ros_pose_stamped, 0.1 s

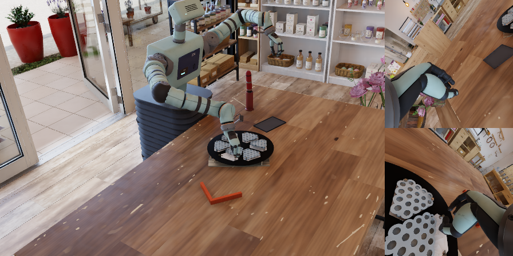R 610 -327 52, -3 2 -100, 77 -63 -4, 9, tips 14 24 90, 14 55 92, 5 37 62. L 469 332 295, 0 0 -100, -98 18 0, 10, tips 13 -27 105, 18 -51 105, 3 -50 105. Base. Camera 1396 -1573 1007, -55 68 -48, 80 60 -7
right_pose: {position: {x: 0.6102, y: -0.3272, z: 0.0522}, orientation: {x: -0.903, y: -0.429, z: 0.007, w: 0.017}}
right_gripper: {position: 0.0091}
right_thumb: {thumb_x: 0.0141, thumb_y: 0.0241, thumb_z: 0.0901}
right_index: {index_x: 0.0145, index_y: 0.0548, index_z: 0.0917}
right_middle: {middle_x: 0.0051, middle_y: 0.0368, middle_z: 0.0622}
left_pose: {position: {x: 0.4690, y: 0.3321, z: 0.2953}, orientation: {x: -0.642, y: 0.767, z: 0.001, w: 0.002}}
left_gripper: {position: 0.0104}
left_thumb: {thumb_x: 0.0129, thumb_y: -0.0275, thumb_z: 0.1049}
left_index: {index_x: 0.0179, index_y: -0.0506, index_z: 0.1053}
left_middle: {middle_x: 0.0034, middle_y: -0.0503, middle_z: 0.1051}
base: {forward: 0.0000, left: 0.0000, turn_left: 0.000}

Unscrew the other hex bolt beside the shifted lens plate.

right_pose: {position: {x: 0.6101, y: -0.3279, z: 0.0457}, orientation: {x: -0.903, y: -0.429, z: 0.007, w: 0.017}}
right_gripper: {position: 0.0087}
right_thumb: {thumb_x: 0.0144, thumb_y: 0.0231, thumb_z: 0.0908}
right_index: {index_x: 0.0143, index_y: 0.0552, index_z: 0.0916}
right_middle: {middle_x: 0.0050, middle_y: 0.0370, middle_z: 0.0623}
left_pose: {position: {x: 0.4692, y: 0.3321, z: 0.2952}, orientation: {x: -0.642, y: 0.767, z: 0.001, w: 0.002}}
left_gripper: {position: 0.0102}
left_thumb: {thumb_x: 0.0128, thumb_y: -0.0276, thumb_z: 0.1049}
left_index: {index_x: 0.0181, index_y: -0.0510, index_z: 0.1050}
left_middle: {middle_x: 0.0034, middle_y: -0.0504, middle_z: 0.1052}
base: {forward: 0.0000, left: 0.0001, turn_left: 0.000}
